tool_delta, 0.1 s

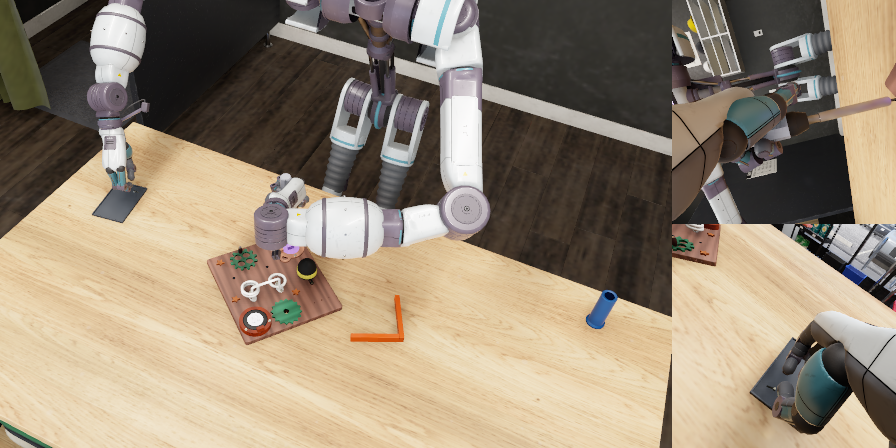R -525 1350 1417, 15 99 2, -6 3 -100, 3, tips 24 41 134, 27 75 136, 8 54 92. L -105 1211 1291, -52 35 78, -80 11 -59, 0, tips 84 -118 98, 31 -42 82, 7 -44 71. Base. Camera 2149, 4 72 69, 100 -5 0

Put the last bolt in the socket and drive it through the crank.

R497502510499495501499t500501500i500499500m500500500 L500500500500501500500t500500500i500498496m500496498 B500500500
